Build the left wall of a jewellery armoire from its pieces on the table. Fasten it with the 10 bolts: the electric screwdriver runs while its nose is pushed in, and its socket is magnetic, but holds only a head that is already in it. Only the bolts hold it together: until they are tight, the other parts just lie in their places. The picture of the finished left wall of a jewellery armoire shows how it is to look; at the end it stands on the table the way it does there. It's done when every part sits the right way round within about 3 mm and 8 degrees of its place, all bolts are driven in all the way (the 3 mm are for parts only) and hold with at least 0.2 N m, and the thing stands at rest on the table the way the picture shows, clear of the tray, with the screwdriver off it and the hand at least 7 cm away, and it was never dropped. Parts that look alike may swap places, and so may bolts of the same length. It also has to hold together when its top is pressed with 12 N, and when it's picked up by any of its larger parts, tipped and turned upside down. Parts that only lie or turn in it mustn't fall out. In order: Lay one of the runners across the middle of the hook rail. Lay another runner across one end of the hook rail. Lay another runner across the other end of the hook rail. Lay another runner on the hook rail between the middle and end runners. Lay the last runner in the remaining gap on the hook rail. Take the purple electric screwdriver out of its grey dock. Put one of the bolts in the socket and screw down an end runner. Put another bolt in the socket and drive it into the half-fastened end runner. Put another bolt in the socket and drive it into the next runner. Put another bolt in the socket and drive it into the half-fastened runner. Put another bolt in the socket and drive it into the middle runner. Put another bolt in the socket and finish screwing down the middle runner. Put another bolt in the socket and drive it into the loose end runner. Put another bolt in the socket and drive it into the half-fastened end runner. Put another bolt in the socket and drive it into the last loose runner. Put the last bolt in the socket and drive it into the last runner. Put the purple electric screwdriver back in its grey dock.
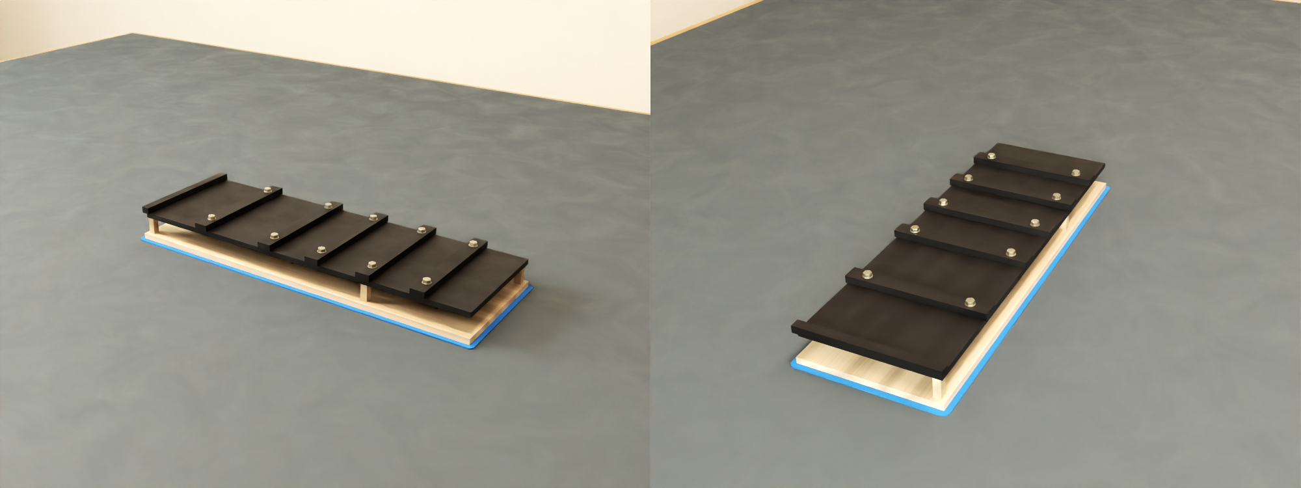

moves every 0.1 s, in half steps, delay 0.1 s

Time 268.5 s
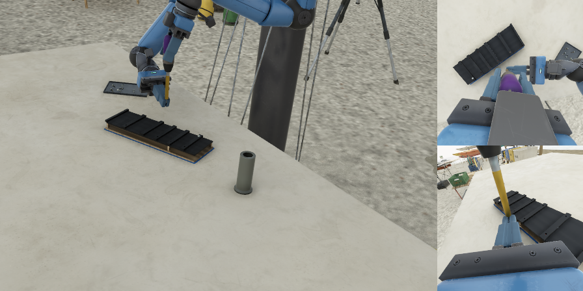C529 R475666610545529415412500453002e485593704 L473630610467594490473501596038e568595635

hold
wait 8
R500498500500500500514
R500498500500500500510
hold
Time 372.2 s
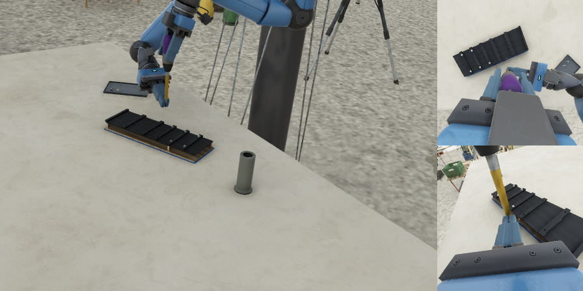C529 R475667611543539418411500454002e488594707 L473630610469594483454501589038e567595634

L500500500
R500498500
L498500499
hold
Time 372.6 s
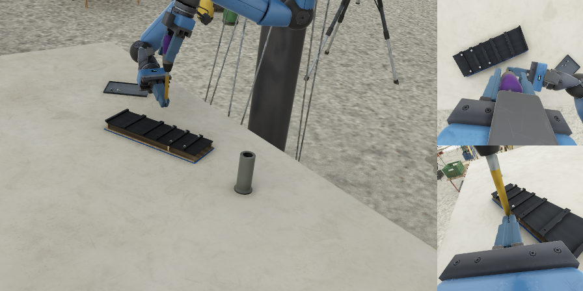C529 R475667611543539418411500454002e488594707 L473630610469594483454501589038e567595634

L501498498
hold
L503500500
L502500501
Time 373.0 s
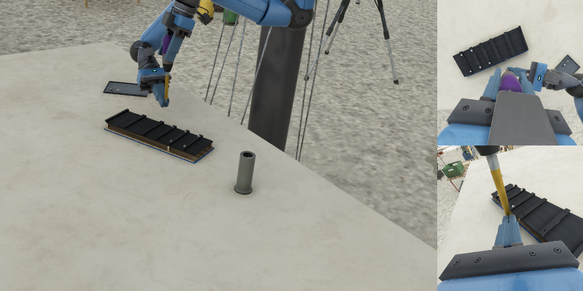C529 R475667611543539418411500454002e488594707 L473630609469594484454500589038e567595634

L500498503
hold
hold
hold
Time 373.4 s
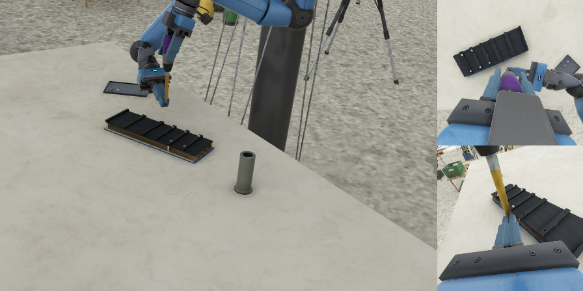C529 R475667611543539418411500454002e488594707 L473630610469594483454501589038e567595634

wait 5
L500500500500506500500
L502502501500518500500
L500502503500526500500
L500500503500532500500
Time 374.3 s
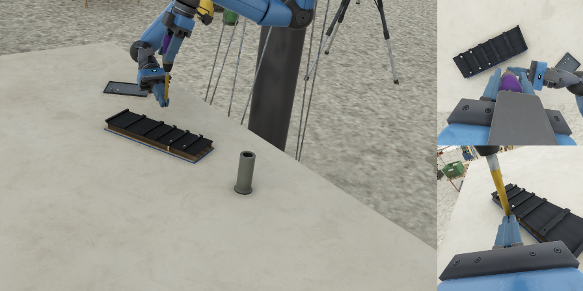C529 R475667611543539418411500454002e488594707 L473630610468594485460501591038e568595635

L500498503500536500500
L500498503500538500500
L500498503500538500500
L500498503500538500500
